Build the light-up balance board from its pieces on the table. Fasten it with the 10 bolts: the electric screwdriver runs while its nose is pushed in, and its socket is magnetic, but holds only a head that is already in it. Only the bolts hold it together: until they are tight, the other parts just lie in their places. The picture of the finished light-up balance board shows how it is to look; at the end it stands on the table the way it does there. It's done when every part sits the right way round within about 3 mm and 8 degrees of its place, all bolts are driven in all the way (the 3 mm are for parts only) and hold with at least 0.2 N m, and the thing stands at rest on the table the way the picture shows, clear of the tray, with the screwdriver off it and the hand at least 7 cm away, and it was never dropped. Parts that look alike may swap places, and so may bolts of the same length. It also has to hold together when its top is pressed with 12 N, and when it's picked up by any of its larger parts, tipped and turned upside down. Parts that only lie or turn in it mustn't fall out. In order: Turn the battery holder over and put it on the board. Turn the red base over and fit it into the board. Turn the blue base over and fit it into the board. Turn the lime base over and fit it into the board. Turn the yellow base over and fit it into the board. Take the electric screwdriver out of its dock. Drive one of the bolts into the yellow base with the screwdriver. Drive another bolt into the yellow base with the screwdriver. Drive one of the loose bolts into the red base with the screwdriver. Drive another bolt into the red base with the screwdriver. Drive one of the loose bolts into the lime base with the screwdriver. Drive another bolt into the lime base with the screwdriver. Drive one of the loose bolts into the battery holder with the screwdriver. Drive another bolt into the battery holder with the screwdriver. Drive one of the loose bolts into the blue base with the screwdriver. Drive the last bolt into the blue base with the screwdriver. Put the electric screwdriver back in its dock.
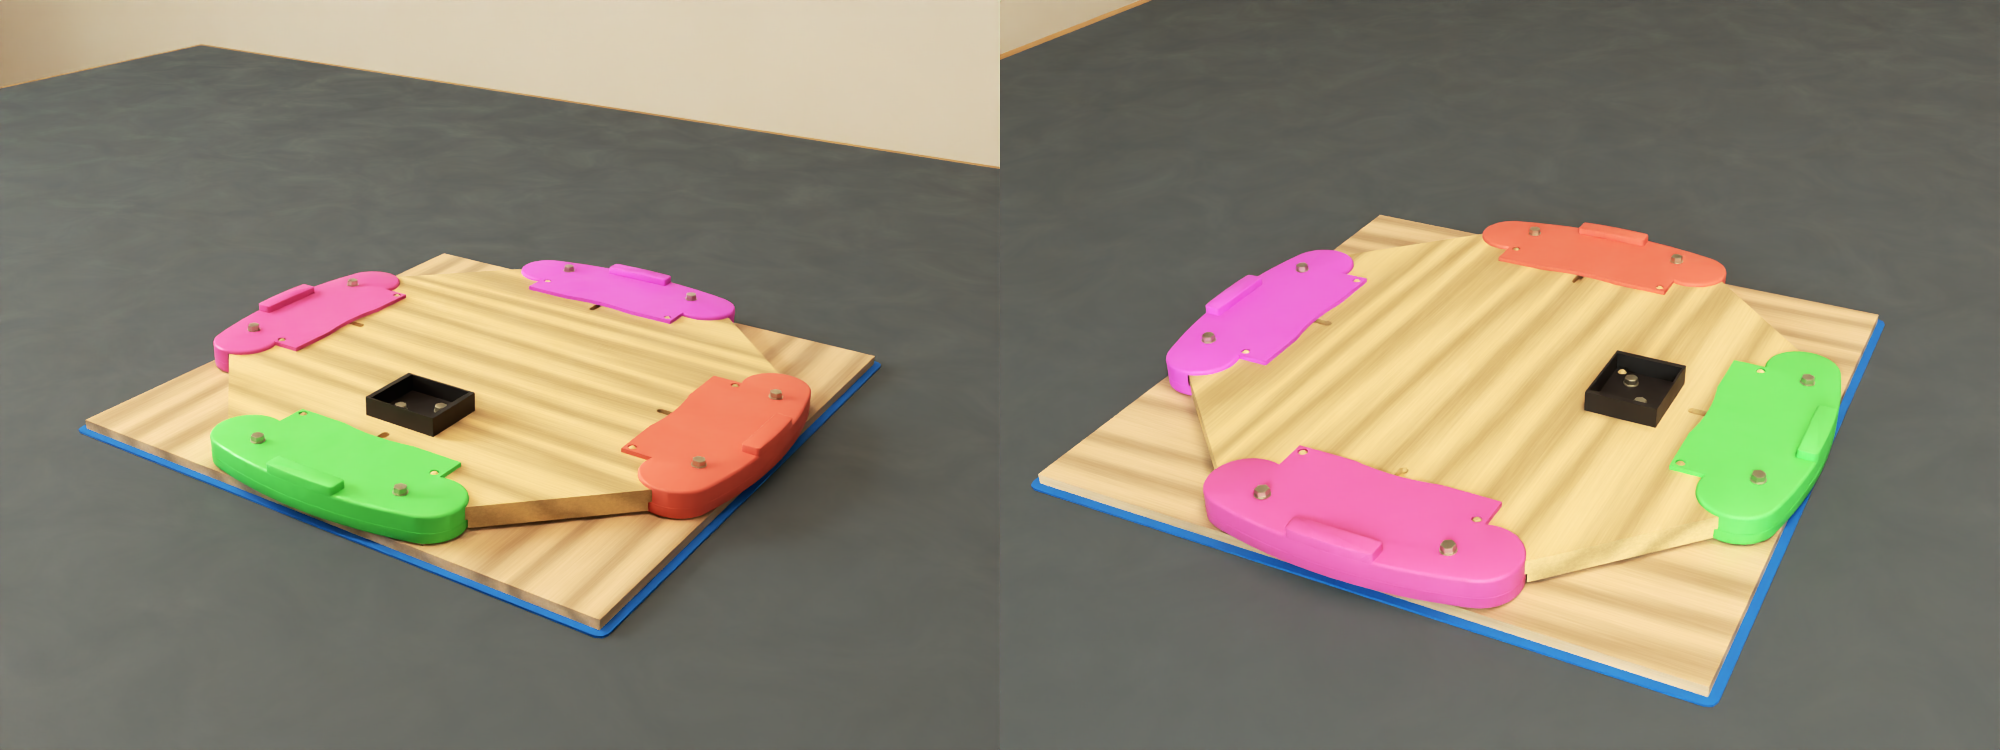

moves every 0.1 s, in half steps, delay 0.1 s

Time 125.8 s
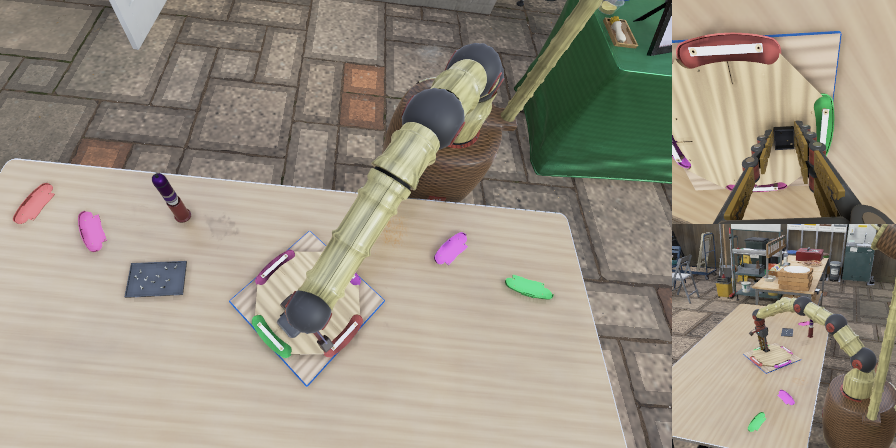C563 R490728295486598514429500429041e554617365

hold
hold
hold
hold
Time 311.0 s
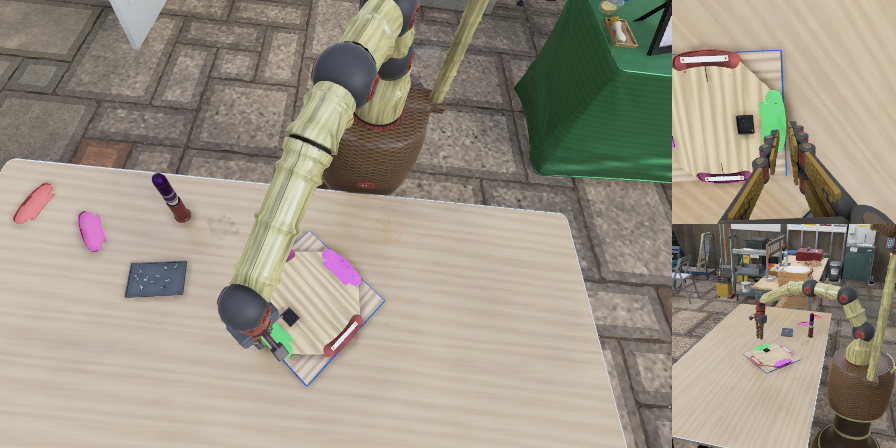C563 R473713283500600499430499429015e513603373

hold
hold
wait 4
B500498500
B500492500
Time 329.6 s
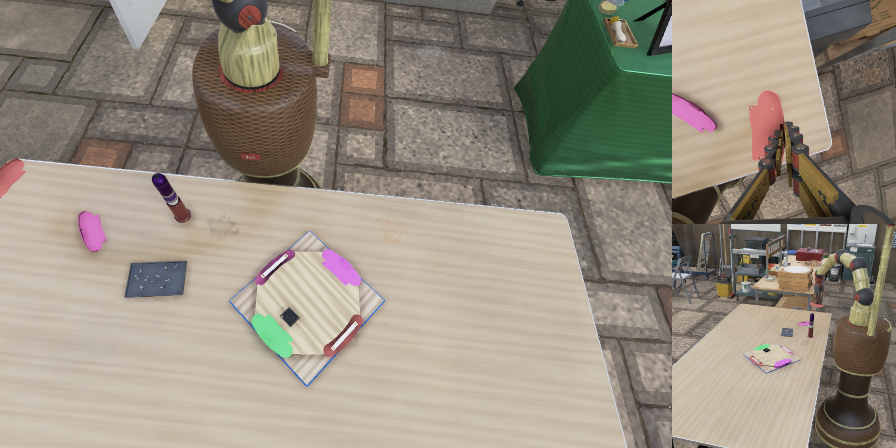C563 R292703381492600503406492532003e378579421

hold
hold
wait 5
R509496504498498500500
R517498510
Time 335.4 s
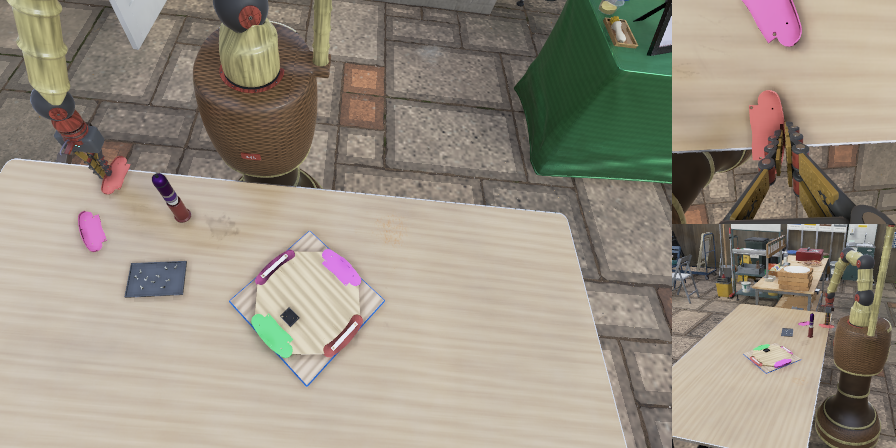C563 R342733406493600500400493505003e393572430

hold
hold
hold
hold
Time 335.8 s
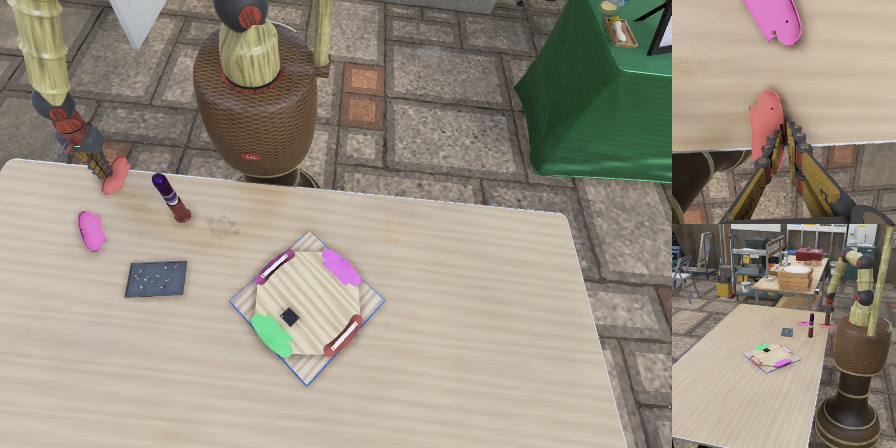C563 R342733407493600500400493505014e393573430

hold
hold
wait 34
R502496501
R502490501
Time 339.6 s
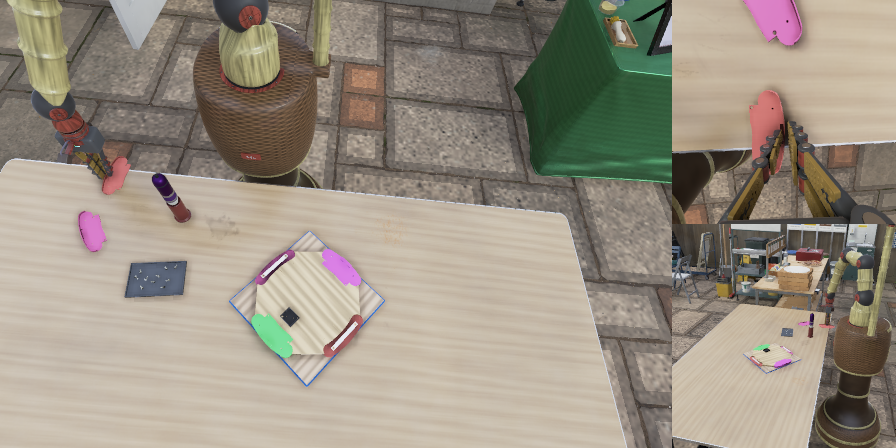C563 R342733407493600500400493505013e393572430

R503480503
R503468503500502498500
R503462505500506494510
R506462509501510487500
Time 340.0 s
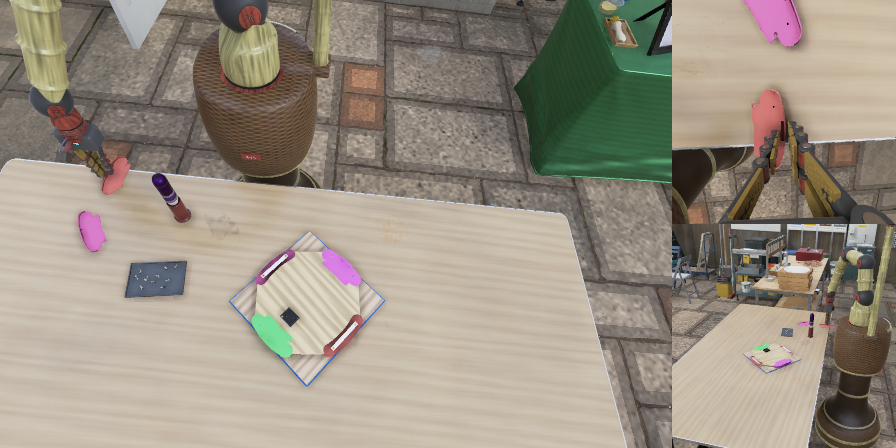C563 R342730407493600500400493506014e394570431

R510470514501516481500
R510482516502520475500
R509490518503522470500
R509490520501522471500
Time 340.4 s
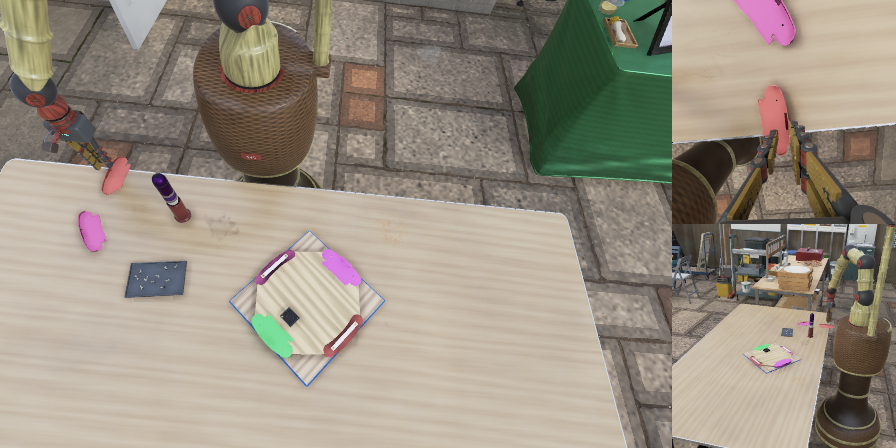C563 R344724409506600501401506516023e393568433

R511490520499524471500
R511490518495524470500
R513494519495524470500
R511494518493522471500
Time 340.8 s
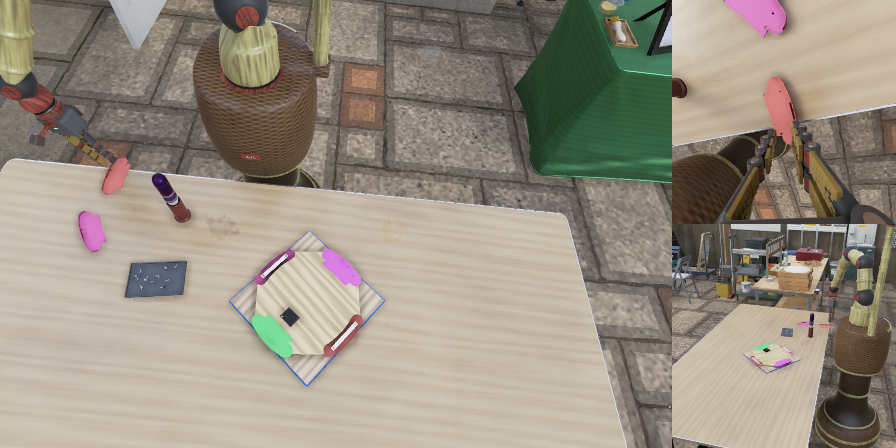C563 R345723413527596497409527532024e385571436

R511496518491524471500
R509496520487524472500
R509496520485524475500
R511496518485524475500
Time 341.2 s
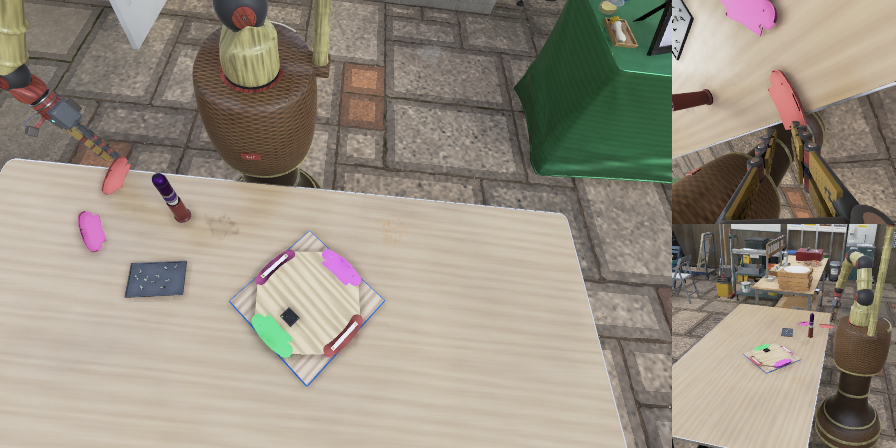C563 R347722417547587483426549545024e375578444

R510498516484524477500
R510500516482524478500
R510500516481524480500
R508500517481524480500
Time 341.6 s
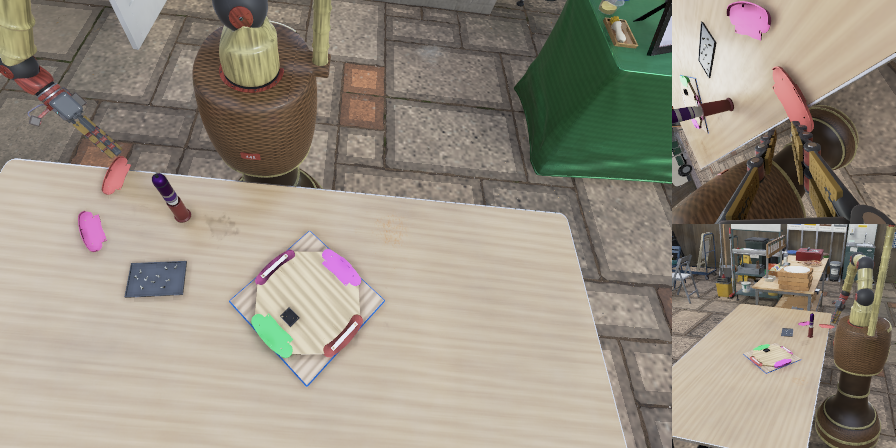C563 R349722420555576466442564550024e371583451

R510500516479524483500
R508502517479526483500
R508504517478526485500
R508504517476526485500
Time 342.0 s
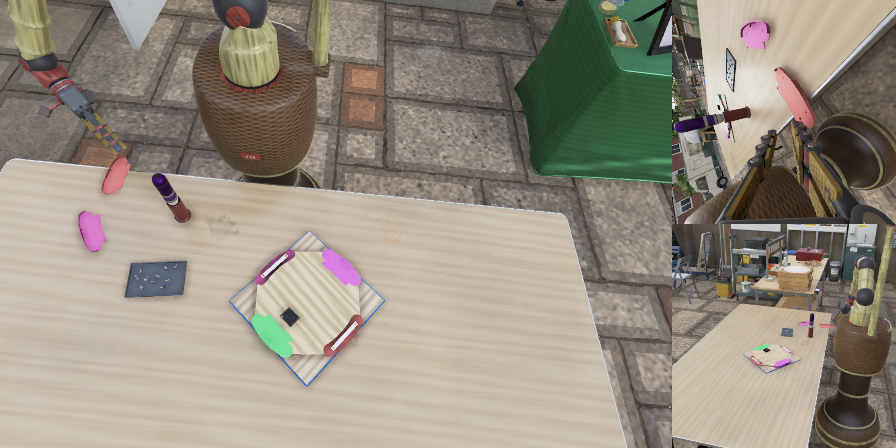C563 R350723423556562446460578548024e367591461

R508502517476528487500
R508504517477528489500
R506504515477528491500
R504508516476528494500
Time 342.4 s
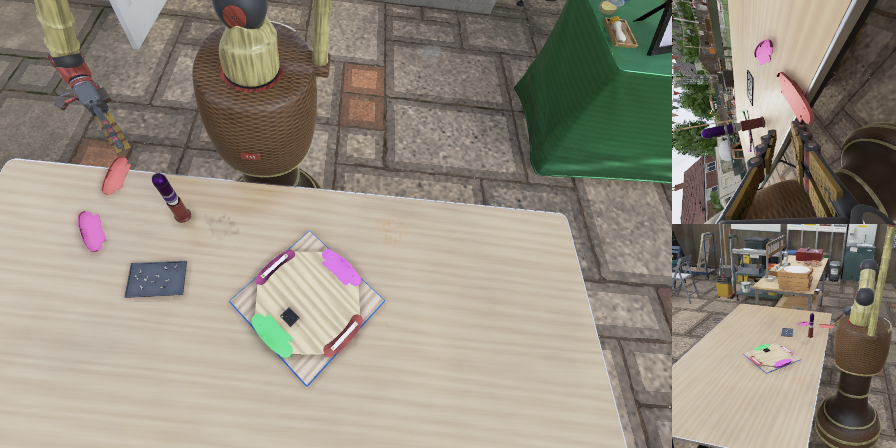C563 R351724427547544424478590538024e365601475

R506508515476528494500e508552549
R508508515476528496500
R510508514477530498500
R506506515477530499500
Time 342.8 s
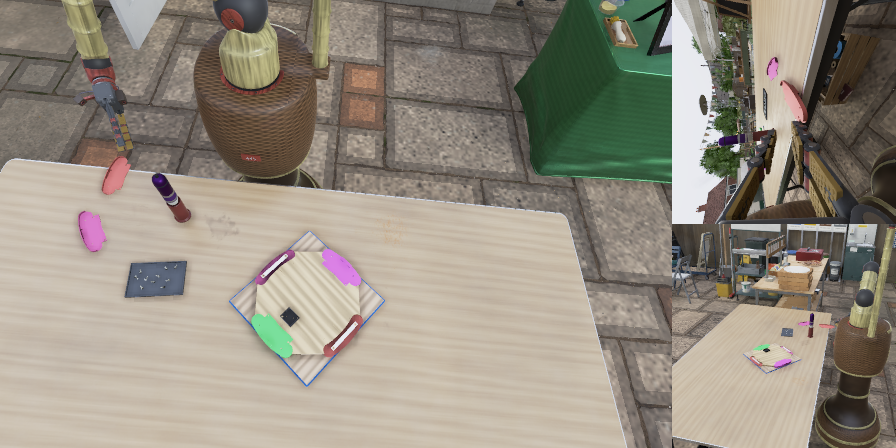C563 R352727430534530411488595527024e366608483

R506512515477530499500
R506512515479530499500
R507512513480530501500
R505514511482528502500
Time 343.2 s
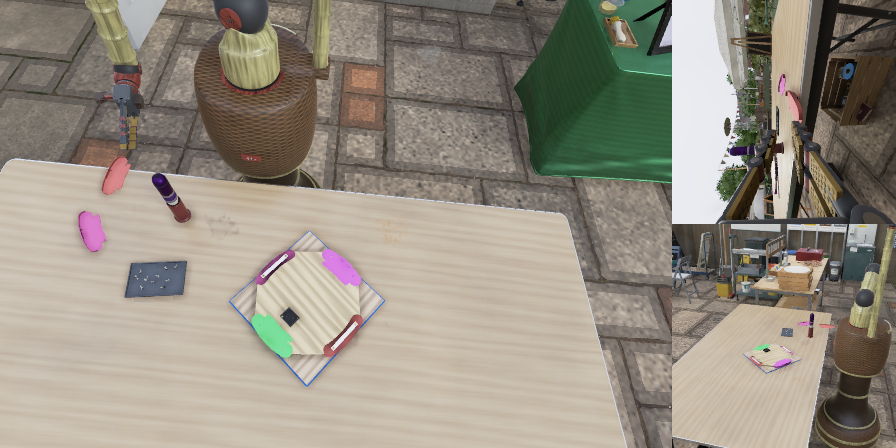C563 R352729433510512401493599512024e370620494

R504518507484526502500
R502524500486520503500
R503528489490514502500
R502526483496508501500
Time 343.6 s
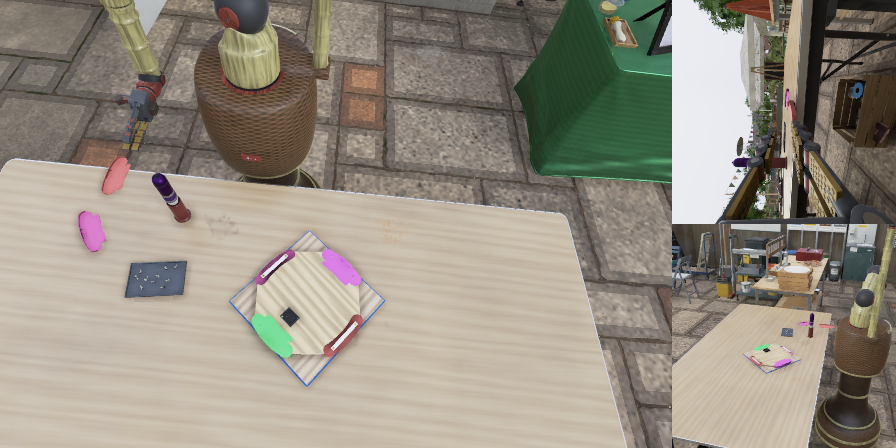C563 R353734435494501400492600502024e371631498

R501520481
R500512484
R501504487
R500498494
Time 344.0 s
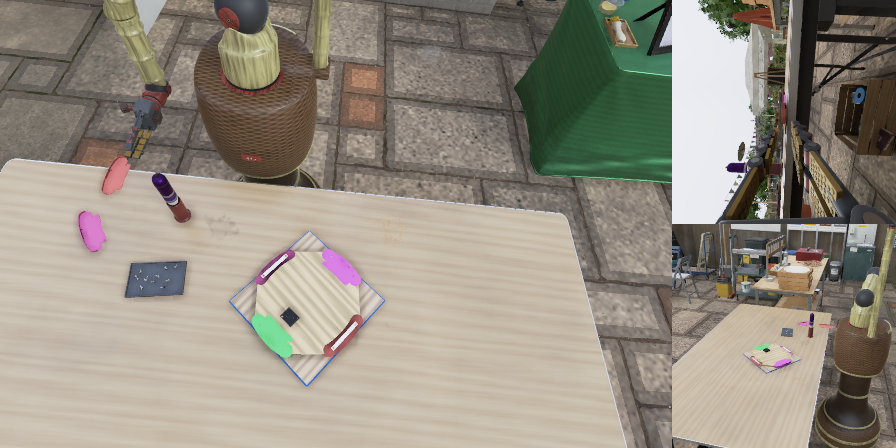C563 R353738431491500400492600501024e370634496

hold
hold
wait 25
R501498498
R500498494
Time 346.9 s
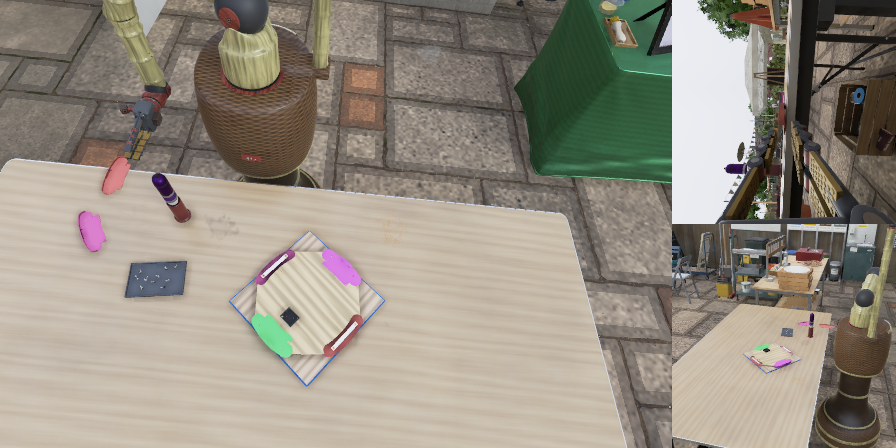C563 R353738431491500400492600501024e370634496

R501498487
R501498477
R500498467
R501498461
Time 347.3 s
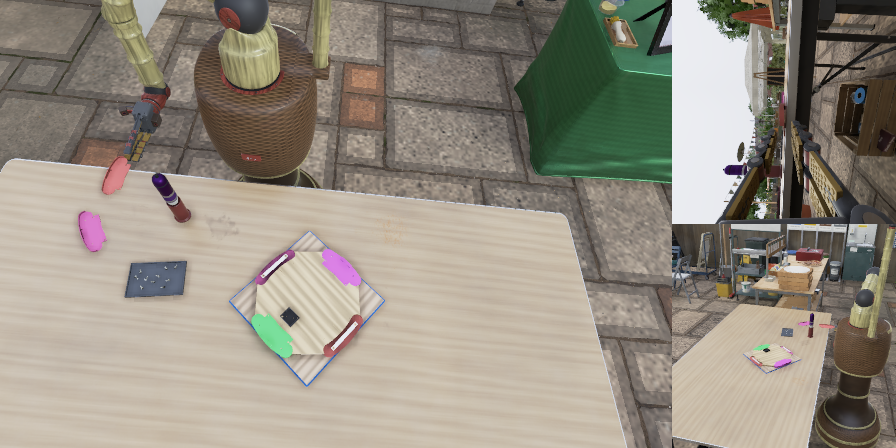C563 R353738428491500400492600501024e370634493

R501498463
R499496471
R500496482
R500498492
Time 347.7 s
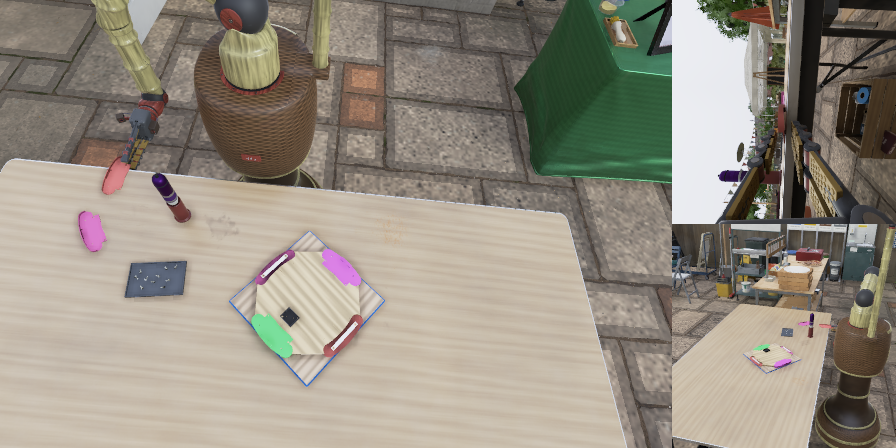C563 R352738421491500400492600501024e368634487

R501498498498500499500
hold
R502496500500500500476
hold
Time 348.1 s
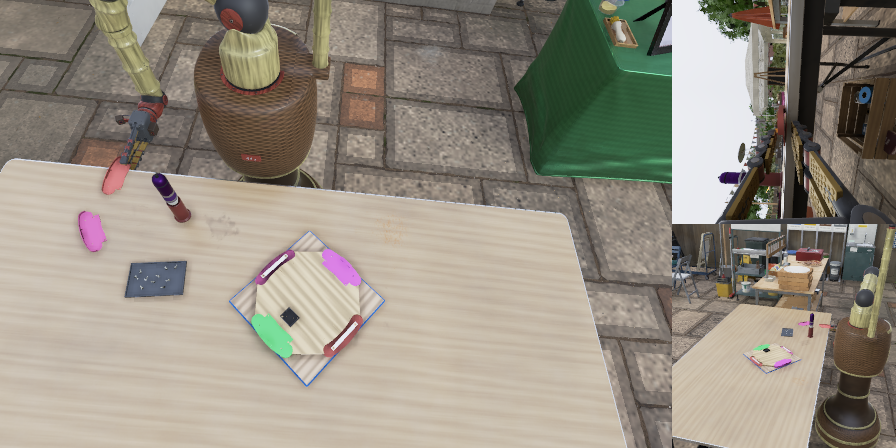C563 R352738420491499400493600500024e367635486

hold
hold
hold
hold
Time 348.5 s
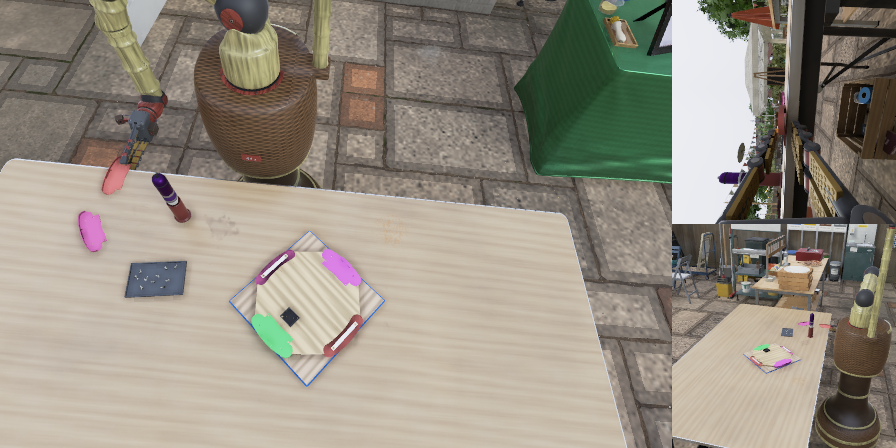C563 R352738420491500400492600500022e367634486

hold
hold
hold
hold
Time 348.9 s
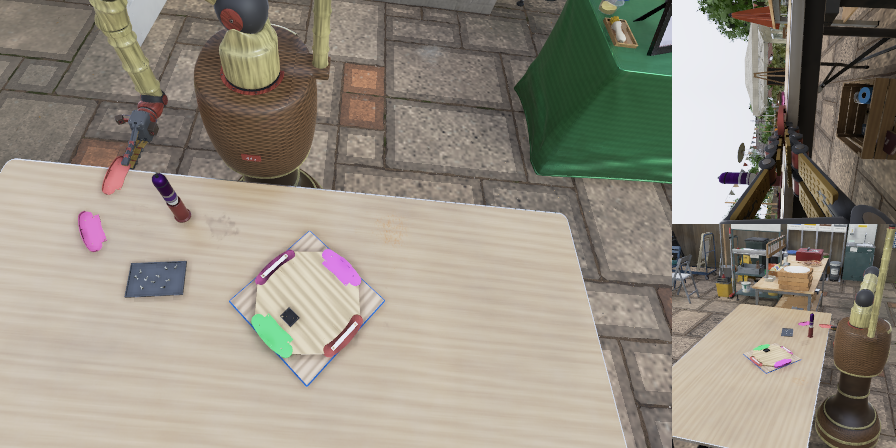C563 R352738420491500400492600500002e367634486

hold
hold
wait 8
R502496500
R502488500
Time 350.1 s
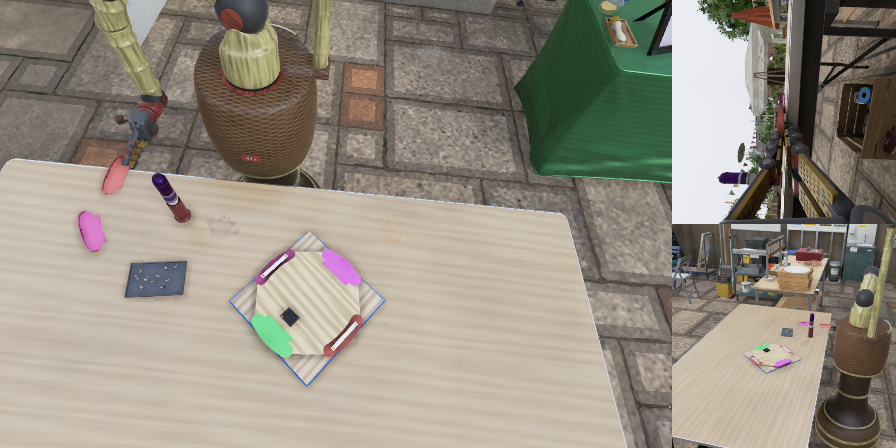C563 R352738420491500400492600500002e367634486

R502480500500500502500
R502472500500500510500
R502470500500500518500
R502472500501500529500
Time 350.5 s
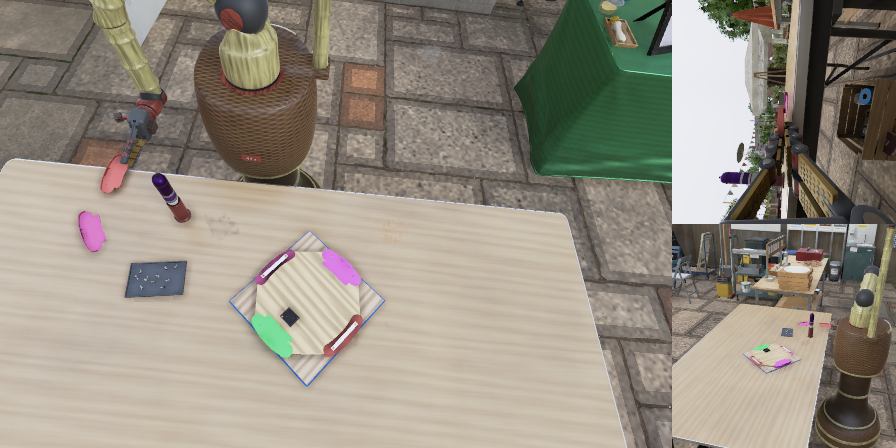C563 R352735419491500400490599501002e368631486

R502478500501500539500
R500488502503500553500
R499496502505500569500
R502498500507500585500
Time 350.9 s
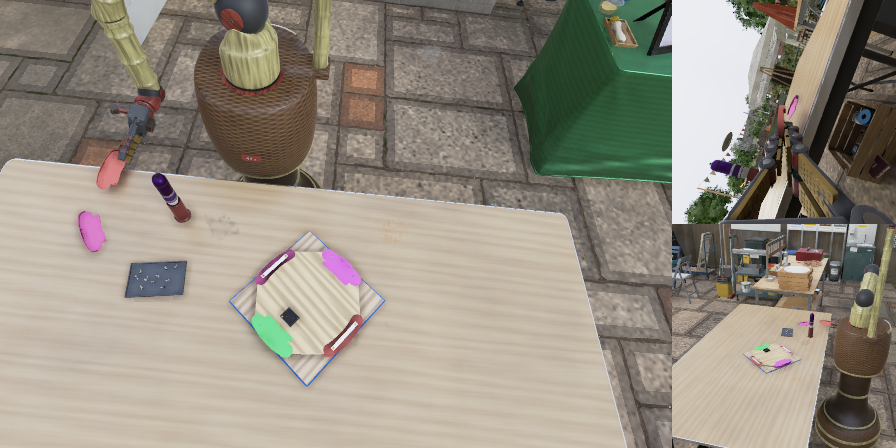C563 R352731420491500400462593503002e369627486

R502498500507500595500
R502498500508500599500e525506492
R502498500508500599500
R502496500507500601500
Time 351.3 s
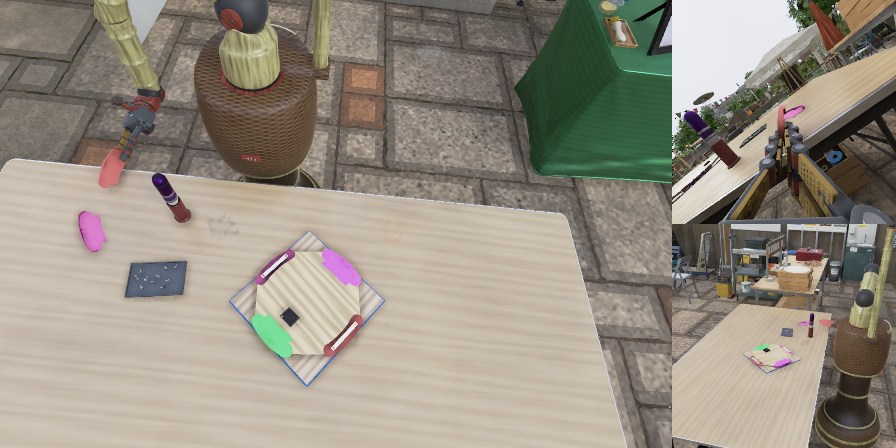C563 R352731420491499400413549507002e373628485

R502496501507500601500
R502498501509500601500
R502498501509500601500
R500496500509500601500
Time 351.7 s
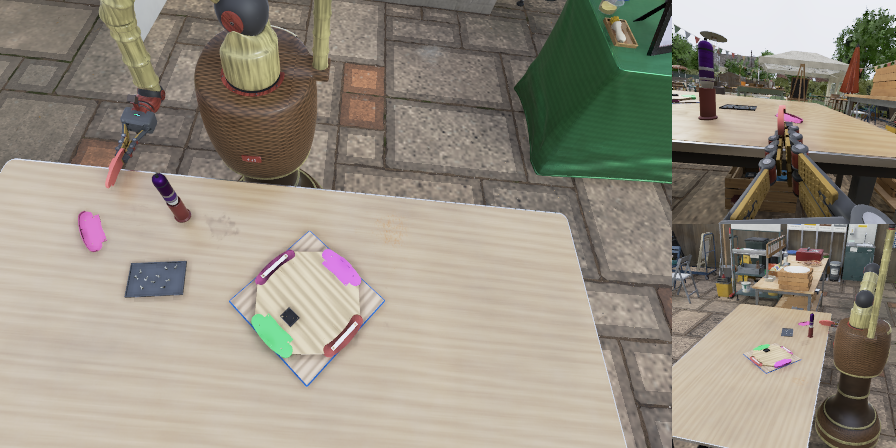C563 R353731420492499400405469508002e378629483

R502496500508500597500e525508492
R502496500507500585500
R502498500505500571500e500506500
R500500500501500555500
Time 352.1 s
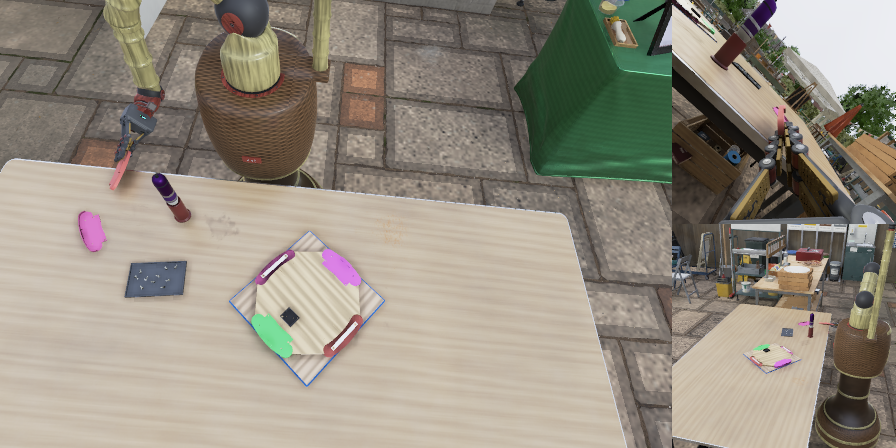C563 R353731420492500400440420505002e382630482

R500508500500500543500
R502516500499500537500
R502518500500502533500
R502518500501502529500
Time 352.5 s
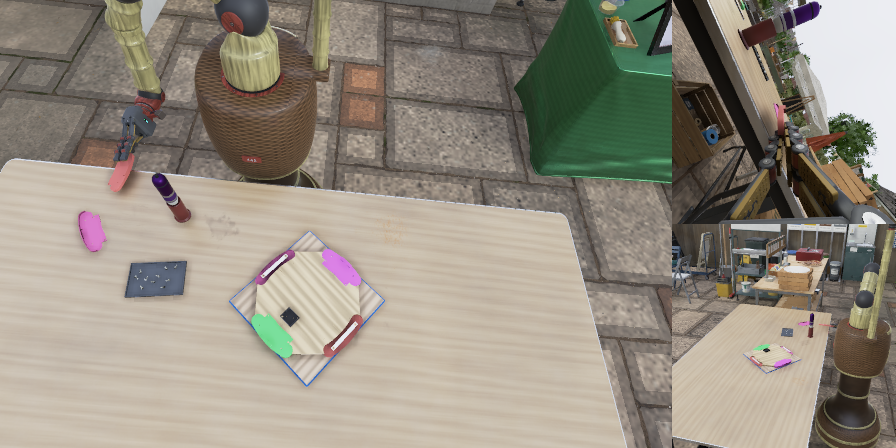C563 R352733420492498400471404504002e382633482

R502514500501502522500
R502506500501500512500
hold
hold
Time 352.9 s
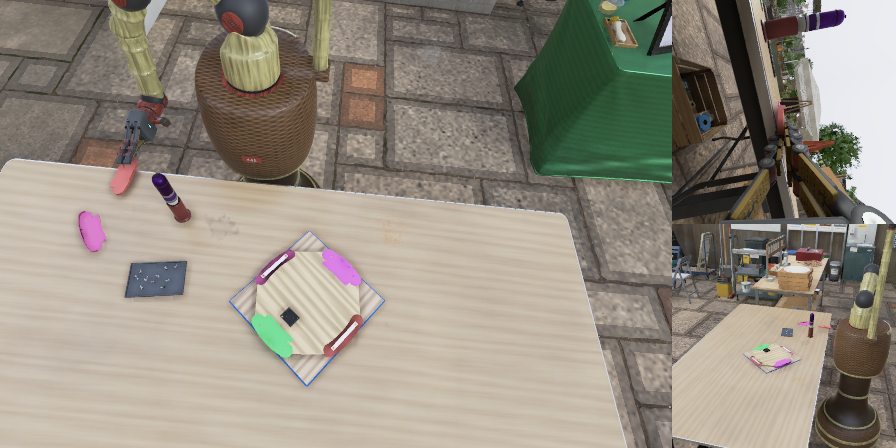C563 R353737419492497400487401504002e382637482

hold
hold
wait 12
R500500502498500500500
R500506502
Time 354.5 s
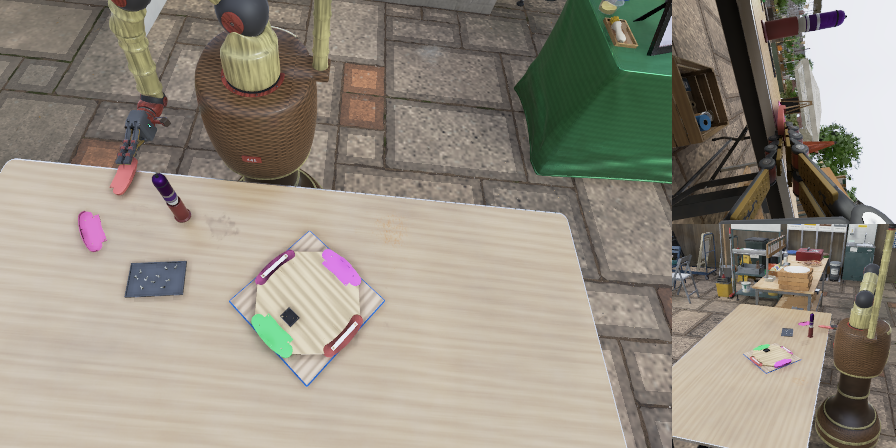C563 R353737420492497400487401504002e382638482

R500508500
R500506500500500502518
R502502500
hold
